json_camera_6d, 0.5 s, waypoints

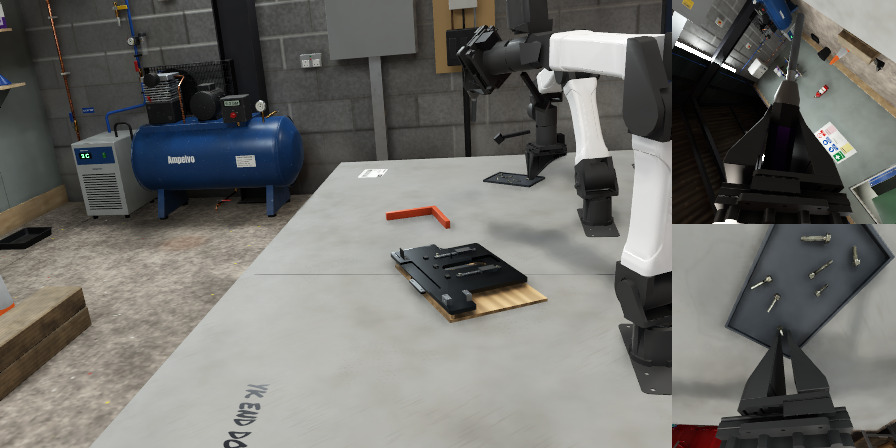R 562 -140 1876, 9 94 32, -6 -32 95, 11. L 271 -281 1284, -50 -10 86, -62 73 -28, 30. Camera 540, -10 -94 -32
{"right": {"position": [0.562, -0.140, 1.876], "rotation": [-0.994, 0.107, -0.028, -0.061, -0.316, 0.947], "gripper": 0.011}, "left": {"position": [0.271, -0.281, 1.284], "rotation": [0.601, 0.676, 0.427, -0.624, 0.731, -0.278], "gripper": 0.030}}

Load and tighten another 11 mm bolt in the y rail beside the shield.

{"right": {"position": [0.562, -0.145, 1.878], "rotation": [-0.995, 0.094, 0.013, -0.019, -0.331, 0.943], "gripper": 0.011}, "left": {"position": [0.271, -0.281, 1.284], "rotation": [0.601, 0.676, 0.427, -0.624, 0.731, -0.278], "gripper": 0.020}}
